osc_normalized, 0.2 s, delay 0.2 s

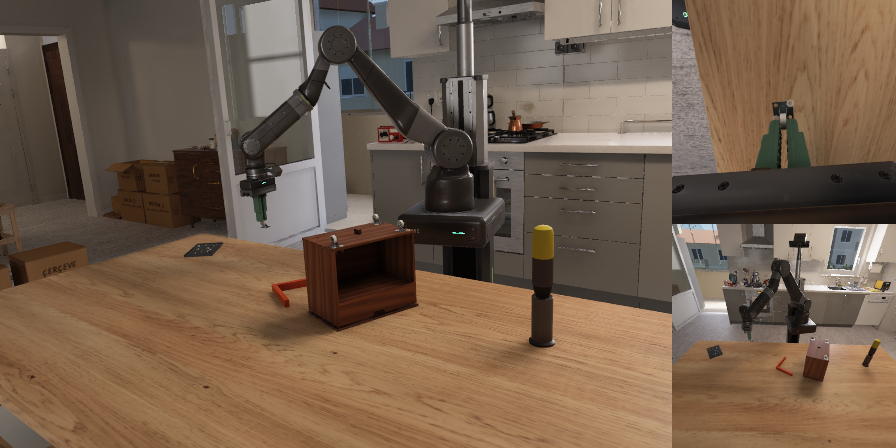R 300 -516 145, 0 0 -100, 99 -13 0, 6. Base. Camera 1688 466 503, -86 -45 -23, -45 89 -7

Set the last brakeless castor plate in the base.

[0.180, 0.202, 0.116, -0.003, 0.002, -0.077, 0.90, 0.000, 0.000, 0.000]
